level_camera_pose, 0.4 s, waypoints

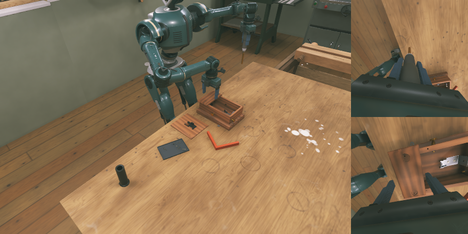R 176 785 1134, 0 100 1, 70 1 -71, 82. L 435 600 1451, 0 100 0, 28 0 -96, 35. Base. Camera 905, -3 65 76, 100 5 0
R544696534500600501570501429082 L609650613500600500528500404035 B500500500

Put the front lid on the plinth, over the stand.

R544694533500600501570501429082 L609650613500600500529500404000
